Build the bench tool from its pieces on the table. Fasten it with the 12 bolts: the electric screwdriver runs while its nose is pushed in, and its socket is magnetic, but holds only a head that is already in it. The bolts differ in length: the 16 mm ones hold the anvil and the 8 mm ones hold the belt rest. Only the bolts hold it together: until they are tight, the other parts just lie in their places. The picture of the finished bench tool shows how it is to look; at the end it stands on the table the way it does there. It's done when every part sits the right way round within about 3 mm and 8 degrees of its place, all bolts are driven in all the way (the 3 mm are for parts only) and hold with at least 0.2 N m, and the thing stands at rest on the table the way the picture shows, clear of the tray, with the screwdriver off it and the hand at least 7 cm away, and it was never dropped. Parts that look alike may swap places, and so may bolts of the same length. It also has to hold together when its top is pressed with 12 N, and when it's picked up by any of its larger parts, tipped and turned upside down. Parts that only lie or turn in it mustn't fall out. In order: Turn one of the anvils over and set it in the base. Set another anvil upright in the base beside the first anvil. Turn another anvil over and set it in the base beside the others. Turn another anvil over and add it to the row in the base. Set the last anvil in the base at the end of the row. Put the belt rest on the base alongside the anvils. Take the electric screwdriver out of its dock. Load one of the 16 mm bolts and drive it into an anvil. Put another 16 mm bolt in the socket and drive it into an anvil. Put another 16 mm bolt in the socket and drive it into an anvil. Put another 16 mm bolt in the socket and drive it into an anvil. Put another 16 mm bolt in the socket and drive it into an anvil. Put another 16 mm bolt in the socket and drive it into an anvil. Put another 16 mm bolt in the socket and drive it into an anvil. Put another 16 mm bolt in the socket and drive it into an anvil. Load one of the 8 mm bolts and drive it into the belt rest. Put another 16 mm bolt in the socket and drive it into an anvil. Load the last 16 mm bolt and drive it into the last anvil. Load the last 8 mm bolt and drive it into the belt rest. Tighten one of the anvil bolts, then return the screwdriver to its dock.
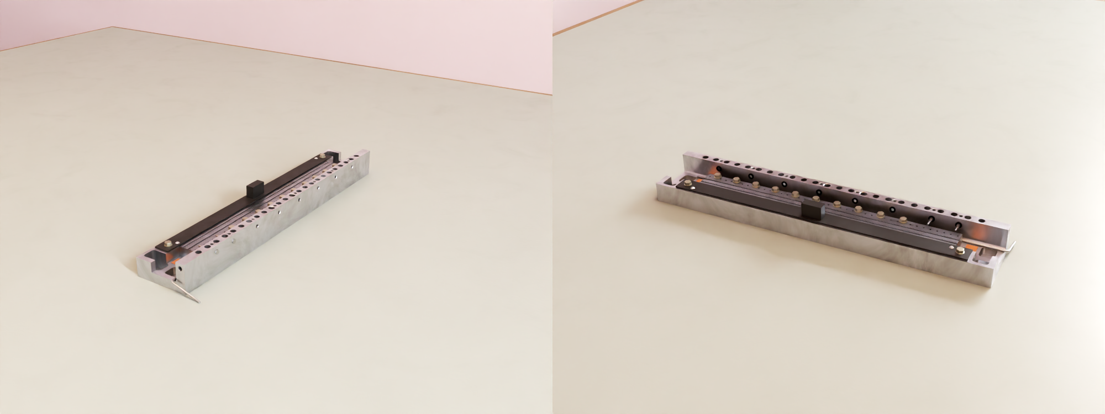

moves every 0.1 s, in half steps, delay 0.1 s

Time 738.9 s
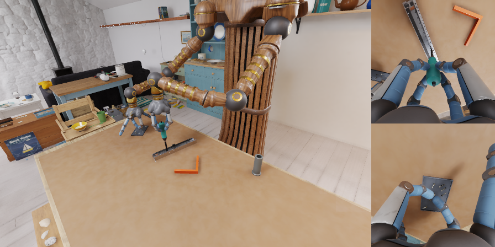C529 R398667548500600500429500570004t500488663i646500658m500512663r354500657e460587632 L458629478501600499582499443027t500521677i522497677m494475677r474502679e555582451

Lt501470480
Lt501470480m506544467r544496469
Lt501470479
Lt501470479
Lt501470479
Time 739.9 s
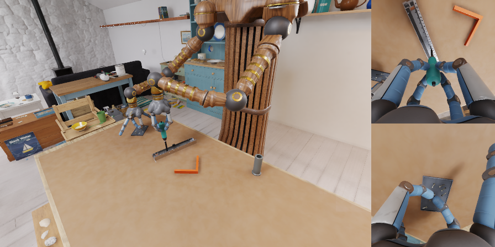C529 R398667548500600500429500570004t500488663i646500658m500512663r354500657e460587632 L458629478501600499582499443027t500521677i522497677m495475677r474501679e555582451

Lt501470479m505544466
Lt501470479
Lt501470479
Lt502469479
Lt502469479r543497470
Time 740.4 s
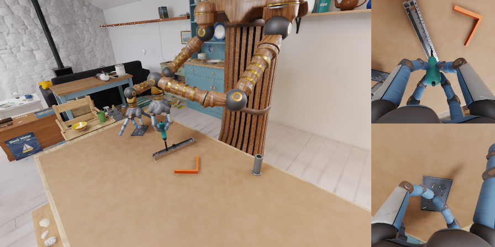C529 R398667548500600500429500570004t500488663i646500658m500512663r354500657e460587632 L458629478501600499582499443027t500521677i523497677m496475677r474501679e555582451

Lt502469479
L502502502t502469479m503545466
L502498502t502469479i465503477r542498470
Lt502472482i468503480m502541471r539498474e494488493
Lt501487493i484501492m501521489r519499490
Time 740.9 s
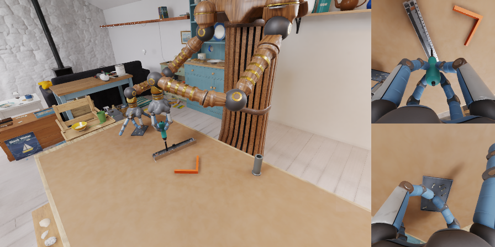C529 R398667548500600500429500570004t500488663i646500658m500512663r354500657e460587632 L457628478501600499582499443027t500521677i523498677m496475677r474501679e555582451

Lt500501500i499500500m500501500r501500500
Li501500500m501499500r499500500
Lt500501500i501500500m501499500r499499500
Lt500501499i502500499m501499499r499499499
Lt500503499i503500499m501497499r497499499
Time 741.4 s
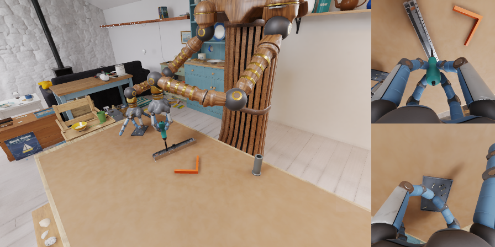C529 R398667548500600500429500570004t500488663i646500658m500512663r354500657e460587632 L457628478501600499582499443032t500524678i525498678m496472677r472501679e555581450

Lt500509500i508502500m503492500r494499499
Lt500510501i508502502m504490502r495499500
Lt500506501m503494502
Lm501500502
Lm500503501
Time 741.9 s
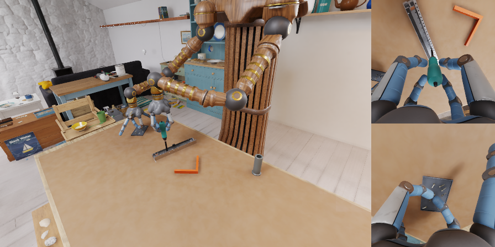C529 R398667548500600500429500570004t500488663i646500658m500512663r354500657e460587632 L457629478501600499582499443051t500534678i533499678m500463678r466500678e555581450

Lm500503500
Lt500501500
Lt500497499i495501498m500505498r504500498
Lt500494498i491501496m500509496r509500497
Lt500491497i487500495m500513495r513500495
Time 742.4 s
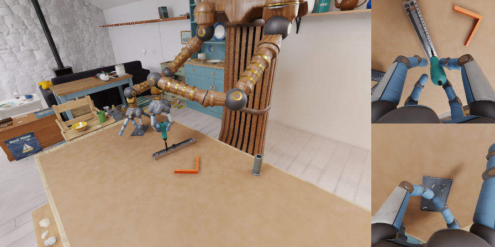C529 R398667548500600500429500570004t500488663i646500658m500512663r354500657e460587632 L457629478501600499582499443045t500533678i531500678m500468678r467500678e555581450

Lt500494498i492500497m500508497r510501497
Lt500497499i498500500m500502500r505502499
L504494501t500499500i502500502m500497502r502504500e494490493
L505492503t500500501i503500502m500496502r500504500e495486487
L505492505502500502500i503500502m500495502r499504500e497486486
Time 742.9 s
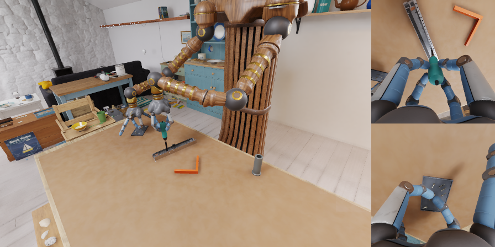C529 R398667548500600500429500570004t500488663i646500658m500512663r354500657e460587632 L458628478501600499582499443036t500531678i525500676m500475676r471499678e555581449

L506490507m500497501r500502500
Le497488495
Lt500502500i506500501m500495501r497499501
Lt500503500i507500501r496499501
Lm500495501r496499501
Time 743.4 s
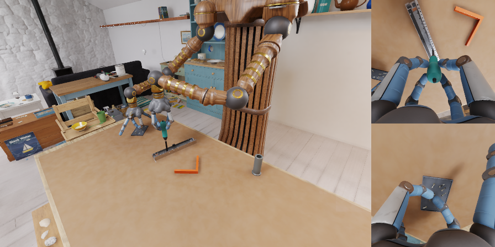C529 R398667548500600500429500570004t500488663i646500658m500512663r354500657e460587632 L458627479500600500582500443042t500531678i530500678m500470678r470501678e555578447

hold
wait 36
Lt500499500i498500500m500501500r502500500
Lt500496500i496500500m500504500r505500500
Li496500500
Lt500496500i495500500m500504500r505500500
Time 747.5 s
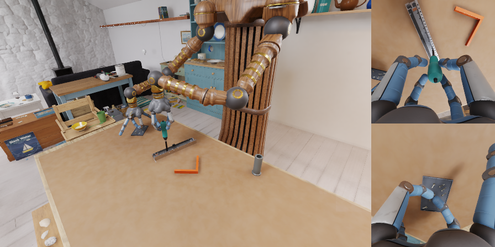C529 R398667548500600500429500570004t500488663i646500658m500512663r354500657e460587632 L458627479500600500582500443045t500532679i533500679m500467678r468500679e555578447

Lt500496500i495500500m500504500r505500500
Lt500496500i495500500m500504500r505500500
Lt500501500i495500500m500504500r506500500
Li500500499m500504500r501500499
Li500500499m500505500r500500499
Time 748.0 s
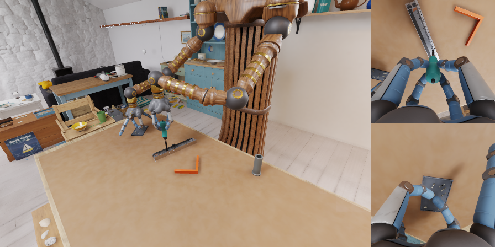C529 R398667548500600500429500570004t500488663i646500658m500512663r354500657e460587632 L458627479500600500582500443035t500528679i527500680m500473679r474500680e555578447

Lt500489495i484500492m500514493r517500491
Lt500477488i467500481m500529481r534499480
Lt500468480i455500468m500541468r546499466
Lt500470481r545500467
Lr544501468
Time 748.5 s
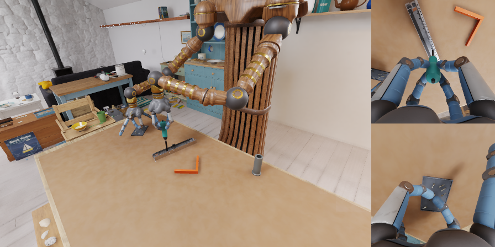C529 R398667548500600500429500570004t500488663i646500658m500512663r354500657e460587632 L458628479500600500582500443029t500526677i526501678m501477678r477499678e555578447

Li456498469m498540470
Li455498468m497540470r543502469
hold
Lr543502468
Li456498468
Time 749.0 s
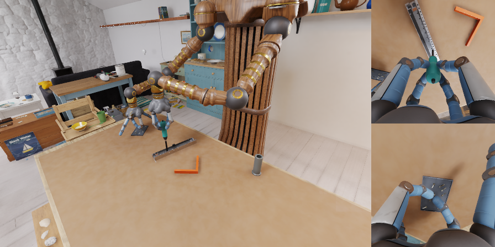C529 R398667548500600500429500570004t500488663i646500658m500512663r354500657e460587632 L458628479500600500582500443029t500526677i525500678m501477678r477500678e555578447

hold
hold
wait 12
Li456497468m498540471
hold
hold
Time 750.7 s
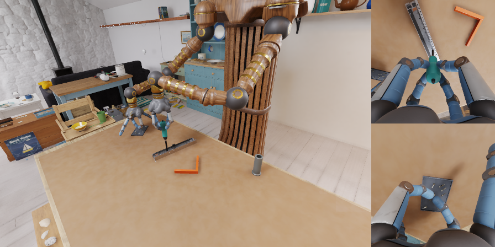C529 R398667548500600500429500570004t500488663i646500658m500512663r354500657e460587632 L458628479500600500582500443029t500526677i525500678m500477678r476500678e555578447

Lr544501467
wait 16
Li456497468
Lm498539471
hold
hold
hold
hold
hold
hold
hold
hold
hold
hold
hold
hold
L504492501
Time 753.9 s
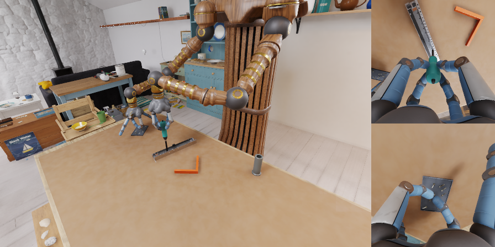C529 R398667548500600500429500570004t500488663i646500658m500512663r354500657e460587632 L458628479500600500582500443029t500525677i525499678m500476678r476500678e555578447

L502486502t501471482r545500466e492486493
L502480502e491476488
L504474499e490474484
L504466499i456497467e488468482
L504454501e485458477
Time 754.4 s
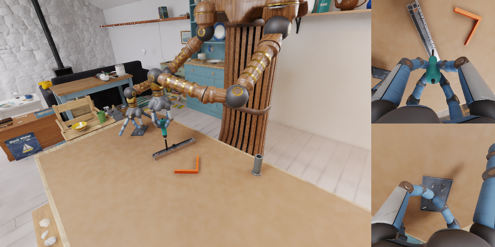C529 R398667548500600500429500570004t500488663i646500658m500512663r354500657e460587632 L458624479500600500582500443029t500525677i525499678m500476678r476500678e554575444

L502438502t501472482e481438469
L501424504e475414460
L500410508e470390457
L497404517e466378464
L493402524e463382481
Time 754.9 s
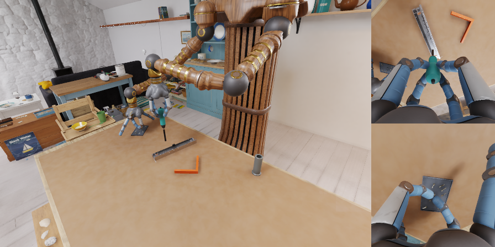C529 R397667548500600500429500570004t500488663i646500658m500512663r354500657e460587632 L458605481500600500582500443029t500525677i525499678m500476678r476500678e550556434

L486404532e459398500
L481406537500500500500e458406513
L479410537e457420521
L481410535e462414522
L485410534e467416525
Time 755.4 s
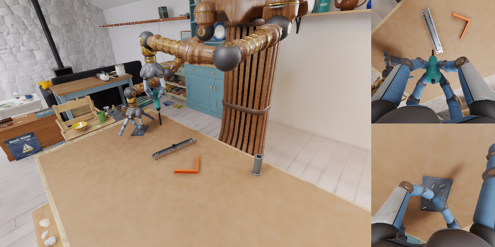C529 R398667548500600500429500570004t500488663i646500658m500512663r354500657e460587632 L452581490500600499582499443029t500525677i525499678m500476678r476500678e540529434

Re495498495 L487410533500500500500
L488422531e472436531
Re495510497 L488434529e477426527
L488436521
L494456518t501472483m498540472
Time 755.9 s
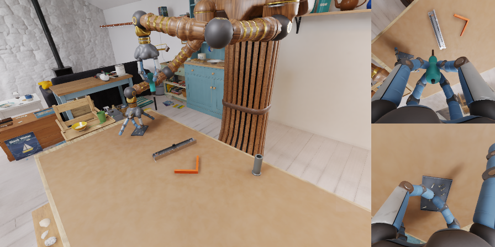C529 R398667548500600500429500570004t500488663i646500658m500512663r354500657e460586632 L448560498500600499582499443029t500525677i525499678m500476678r476500678e533507440

L494460511t501472483r545500466
L500474508t501472483
Lm498540471
L502494502t501473483
Lt501473483
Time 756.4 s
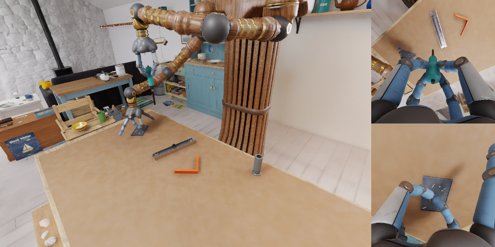C529 R398667548500600500429500570004t500488663i646500658m500512663r354500657e460587632 L446553501500600499582499443029t500525677i525499678m500476678r476499678e531503443

Lt501473483
Lt501473483
Lt501473483
Lt501473483
Lt501473483
Lt501473483
Lt501473483
Lt501473483
Lt501473483
Lt501473483
Lt501473483
Lt501473483
Lt501473483
Lt501473483
Lt501473483
Lt501473483
Lt501473483r545500465
Lt501473483
Lt501473483
Lt501473483
Lt501473483i455497467
Lt501473483r545499465
Lt501473483
Lt501473483
Lt501473483
Lt501473483
Lt501473483
Lt501473483
Lt501473483
Lt501473483
Lt501473483
Lt501473483
Lt501473483
Lt501473483
Lt501473483
Lt501473483
Lt501473483
Lt501473483
Lt501473483
R502502502
R502518502
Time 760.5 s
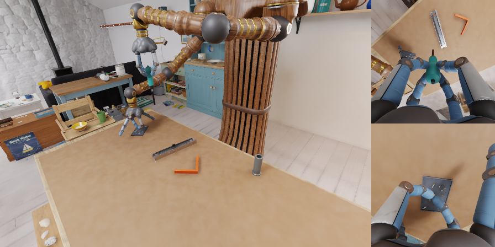C529 R398667548500600500429500570004t500488663i646500658m500512663r354500657e460587632 L446553501500600499582499443029t500525677i525499678m500476678r476499678e530503444

R502532502
R504536499
R504530499
R504524499 Lt501474484i455497466
R502518500e496500491 Lt501474484
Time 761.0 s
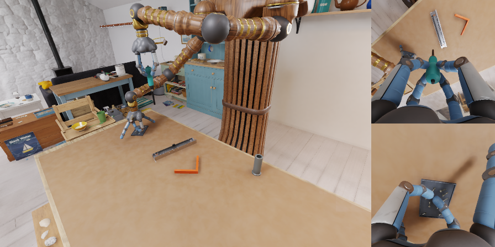C529 R398675548500600500429500570004t500488663i646500658m500512663r354500657e461590630 L446553501500600499582499443029t500525677i525499678m500476678r476499678e530503444

R502512502 Lt501474484
R502508502 Lt501474484
R502508500 Lt501474484
R502504500 Lt501474484
Lt501474484
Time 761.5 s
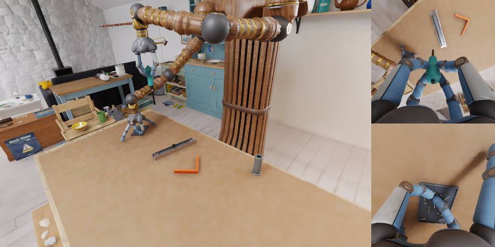C529 R397680548500600500429500570004t500488663i646500658m500512663r354500657e462591629 L446553501500600499582499443029t500525677i525499678m500476678r476499678e530503444

Rt500501500m500499500 Lt501474484
Rt500505500m500495500 Lt501474484
Lt501474484
Rt500502500m500498500 Lt501474484
Rt500502498i498500502m500496497r503500503 Lt501474484
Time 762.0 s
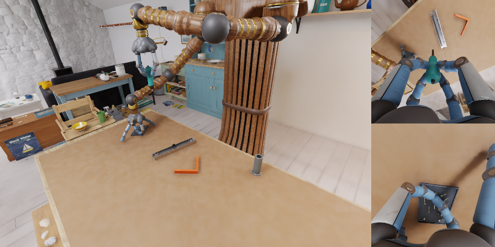C529 R397680548500600500429500570000t500492663i646500658m500508663r354500657e462591629 L446553501500600499582499443029t500525677i525499678m500476678r476499678e530503444

Rt500502498i492500506m500496497r507500506 Lt501474484
Rr507500506 Lt501474484
Ri492500506r508500506 Lt501474484
Ri493500505r508500506 Lt501474484
Rr508500506 Lt501474484
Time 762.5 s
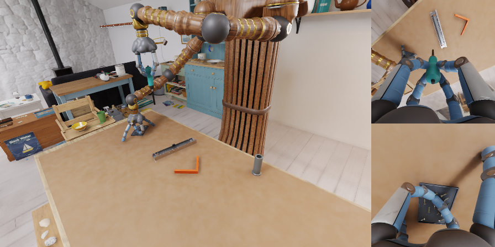C529 R397680548500600500429500570000t500492662i637500665m500507663r362500664e462591629 L446553501500600499582499443029t500525677i525499678m500476678r476499678e530503444

R502494502i493500505r508500505 Lt501474484
R502492502i494500504 Lt501474484
R502492502i494500504r505500503 Lt501474484
Rr504500502 Lt501474484
R502496500r503500502 Lt501474484
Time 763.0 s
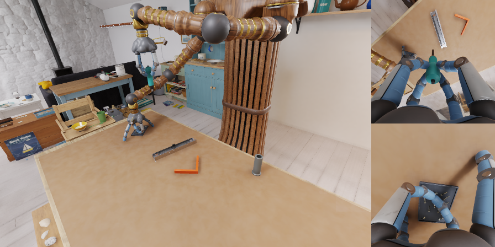C529 R397679548500600500429500570000t500492662i629500670m500507662r371500670e462591629 L446553501500600499582499443029t500525677i525499678m500476678r476499678e530503444

Lt501474484
Lt501474484
Lt501474484r546499464
Lt501474484
Lt501474484
R504494499i501500499m500498499r499500499 Lt501474484
R504490499t500501499i503500498m500499499r497500498 Lt501474484
R502488500i505500497r495500497 Lt501474484
R502486500i506500496r494500496 Lt501474484
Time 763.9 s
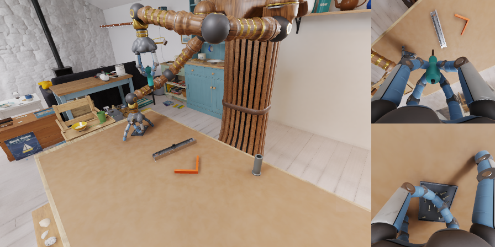C529 R398678548500600500429500570000t500492662i629500670m500507662r371500670e462590629 L446553501500600499582499443029t500525677i525499678m500476678r476499678e530503444

R502484500i506500496m500499500r494500496 Lt501474484
R502484502t500501500i505500497r495500496 Lt501474484
R502484502i504500497r496500497 Lt501474484
R504482499i503500498r497500498 Lt501474484
R504476499m500500499r497500498 Lt501474484
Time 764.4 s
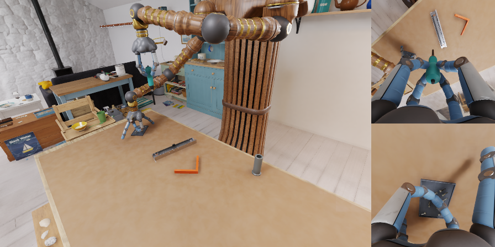C529 R397674548500600500429500570000t500492663i637500665m500507663r363500665e461590630 L446553501500600499582499443029t500525677i525499678m500476678r476499678e530503444

R504470499i502500498e486488503 Lt501474484
R504468499 Lt501474485e497494505
R504472499i501500499r499500499 Lt501474485
R502482502m500499500 Lt501474485
Rr499500499 Lt501474484
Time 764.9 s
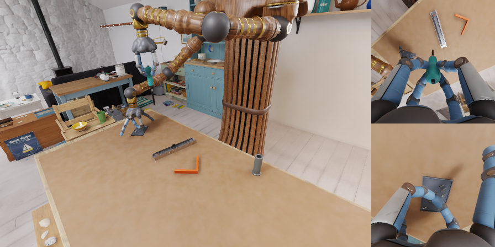C529 R398667548500600500429500570000t500493663i639500663m500508663r361500663e460587632 L446553501500600499582499443029t500525678i525499678m500476678r476499678e531502443

Lt501474484
R502498500 Lt501474484
Lt501474484
Ri501500500 Lt501474484
Lt501474484r546498464
Lt501474484
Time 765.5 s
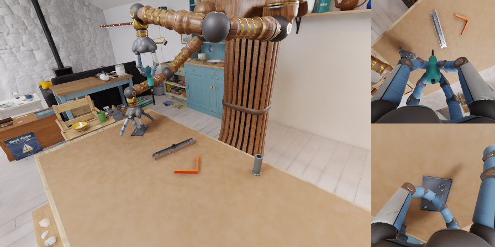C529 R398667548500600500429500570000t500493663i640500662m500508663r360500662e460587632 L446553501500600499582499443029t500525678i525499678m500476678r476499678e531502443

Ri501500499 Lt501474484
Lt501474484
Lt501474484
Lt501474484
Lt501474484
Lt501474484
Lt501474484
Lt501474484
Lt501474484
Lt501474484r546499464
Lt501474484i455496466
Lt501474484
Lt501474484
hold
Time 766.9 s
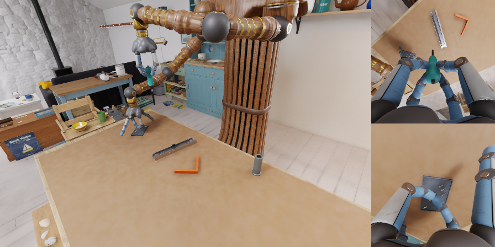C529 R398667548500600500429500570000t500493663i640500663m500508663r360500662e460587632 L446553501500600499582499443029t500525678i525498678m500476678r476499678e531502443

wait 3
R502488500
R504474499
R506458499495496497500
R511448494489490494500
R520452488479478486500
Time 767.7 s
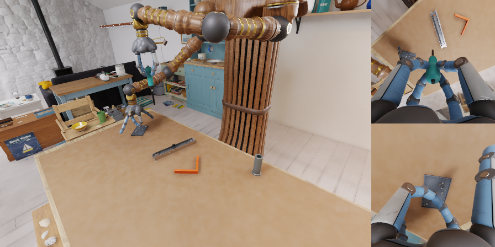C529 R398661548501600498427503568000t500493663i640500663m500508663r360500662e459586633 L446553501500600499582499443029t500525678i525498678m500476678r476499678e531502443

R529464482467466478500e501496514
R531474475456462477500 Lt501475485
R531476473452460477500 Lt501475485
R533476475451460480500 Lt501475484
R534478476447464483500 Lt501475484
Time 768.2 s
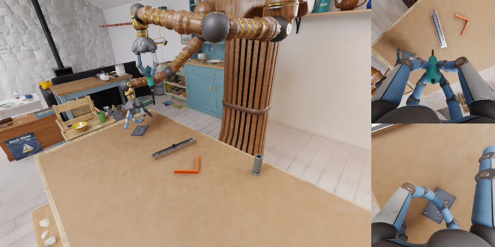C529 R406652540525591468413536534000t500493663i640500663m500508663r360500662e462587637 L446553501500600499582499443029t500525678i525498678m500476678r476499678e531503444

R536478476446466485500 Lt501475484
R536478476444468487500e515522483 Lt501475485
R537478474441470492500 Lt501475485m498540472
R537478474440472494500 Lt501475485
R537478474440476494500 Lt501475485
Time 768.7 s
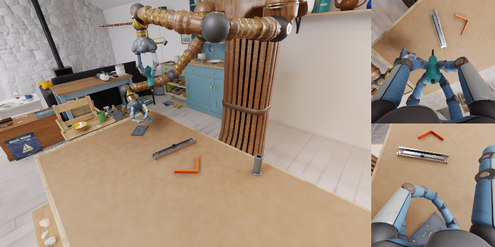C529 R416645533548562438415549483000t500493663i640500663m500508663r360500662e469594635 L446553501500600499582499443029t500524677i525498678m500476678r476499678e531503443

R535478472440480494500 Lt501475484m498540471
R535480474438484497500 Lt501475484
R537480474436488499500 Lt501475485
R537480474435492502500t500501499e513522454 Lt501475485
R539480471435494502500
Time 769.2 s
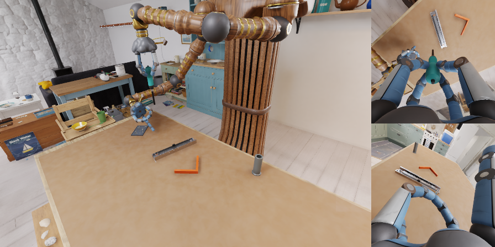C529 R424638526560523424421532448000t500493663i639500663m500508663r360500662e475603625 L446553501500600499582499443029t500524677i525498678m500475678r476499678e531503443

R545480464439496501500 Li455497465r546498463
R554480454445500499500
R556480447465502499500 Lt501475485
R553484444485500499500e526520478 Lt501475485
R546488449 Lt501475485
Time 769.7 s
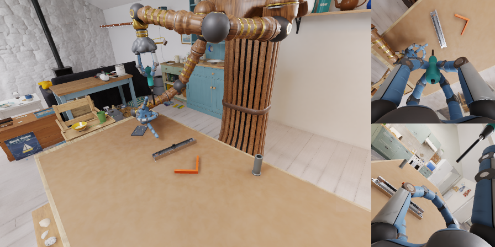C529 R438631513562483423422500438000t500493663i639500663m500508663r360500662e483610612 L446553501500600499582499443029t500524677i525498678m500475678r476499678e531502444

R538492459500500500500 L504496501t501475485
R530492469 Lt501475485
R522494477 Lt501475485
R514496487 Lt501475485
Lt501475485
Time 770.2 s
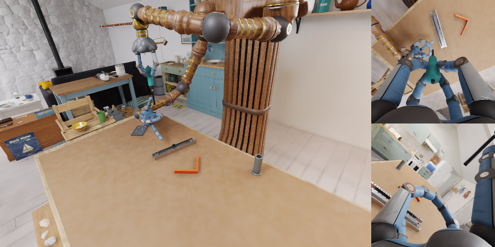C529 R446630504562482424422500437000t500493663i639500663m500508663r360500662e489614609 L446553501500600499582499443029t500524677i525498678m500475678r476499678e530503444

Lt501475485
Lt501475485
Lt501475485
Lt501475485
Lt501475485
Lt501475485
Lt501475485
Lt501475485
Lt501475485
Lt501475485
Lt501475485i455496465
Lt501475485
Lt501475485
Lt501475485
Lt501475485
Lt501475485
L504500501500498500500t501476485
L506508501500494500500t501476485
L506518501500488500500t501476485
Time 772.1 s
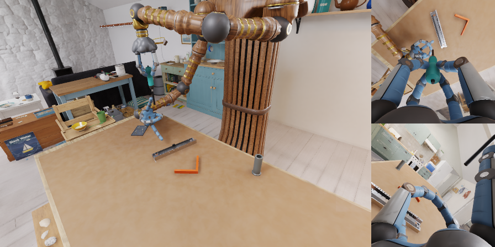C529 R446630504562482423422500437000t500493663i639500663m500508663r360500662e489614609 L446554501500600499582499443029t500524677i525498678m500475678r476499678e530503444

L506526499500480500500t501476485
L504532499500476500500t501476485
L504536501500472500500t501476485e498518500
L507538503500470500500t501476485
L507538503500472500500t501476485
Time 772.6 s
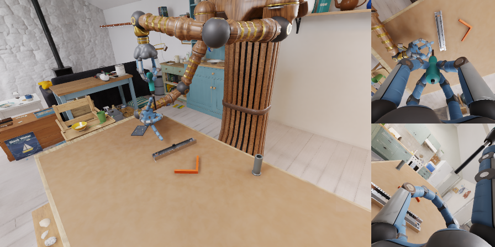C529 R446630503562482423422500437000t500493663i639500663m500508663r360500662e489614609 L446562501501600499592499460029t500524677i525498678m500475678r476499678e531507443

L506534501500476502500t501476485
L506524501500480502500t501476485
L506518501500484500500t501476485
L506514501500488500500t501476485
L504508501500492500500t501476485
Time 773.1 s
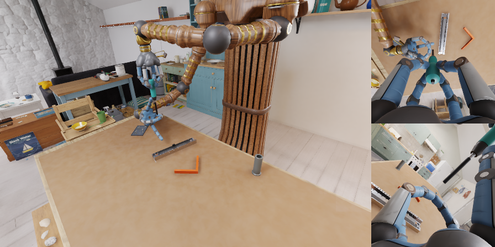C529 R446630503562482423422500437000t500493663i639500663m500508663r360500662e489614609 L447571501501600499598499481029t500524677i525498678m500475678r476499678e531513442

L504504501500496500500t501476485e498500502
L504502501500498500500t501476485
Lt501476485
Lt501476485
Lt501476486
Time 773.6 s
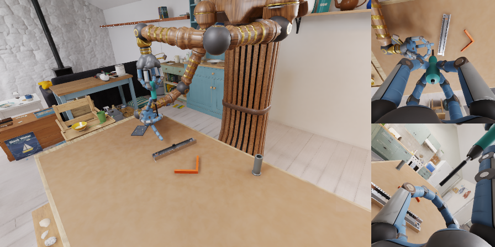C529 R446630503562482423422500437000t500493663i639500663m500508663r360500662e489614609 L447574501501600499599498485029t500524677i525498678m500475678r476499678e531514442

Lt501476486
Lt501476485
Lt501476485
Lt501476486
Lt501476486
Lt501476486
Lt501476486
Lt501476486
Lt501476486
Lt501476486
Lt501476486
Lt501476486
Lt501476486
Lt501476486m498541471
Lt501476486
Lt501476486
Lt501476486
Lt501476486
Lt501476486
Lt501476486
Lt501476486
Lt501476486
Lt501476486
Lt501476486
Lt501476486
Lt501476486
Lt501476486
Lt501476486
Lt501476486
Lt501476486
Lt501476486
Lt501476486
R505494497 Lt501476486
R511490494 Lt501476486
R512488491 Lt501476486i454496465
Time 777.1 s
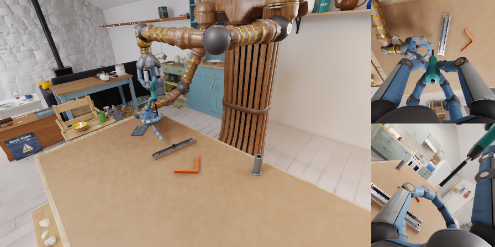C529 R446629503562482423422500437000t500493663i639500663m500508663r360500662e489614609 L447573501501600499599498485029t500524677i525498678m500475678r476499678e531514442

R512488491500500498500 Lt501476486
R511488494 Lt501476486
R509490494 Lt501476486
R507490496 Lt501476486
R506490499 Lt501476486
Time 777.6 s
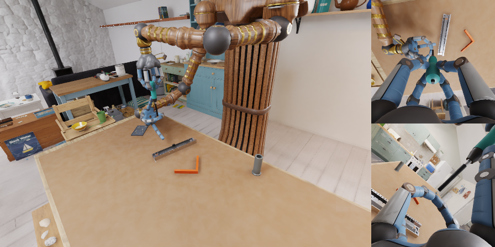C529 R448627501562482423422501437000t500493663i639500663m500508663r360500662e491615609 L447573501501600499599498485029t500524677i525498678m500475678r476499678e531514442

R504488499 Lt501476486
R502488500 Lt501476486
R502490500 Lt501476486
R502492502 Lt501476486
R502492502 Lt501476486r547498463
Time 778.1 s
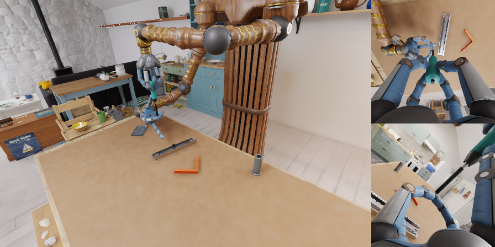C529 R448624501562482423422501437000t500493663i639500663m500508663r360500662e492615609 L447573501501600499599498485029t500524677i525498678m500475678r476499678e531514442

R502492502 Lt501476486
R504492501 Lt501476486
R504492501 Lt501476486
Lt501476486
Lt501476486m498540472
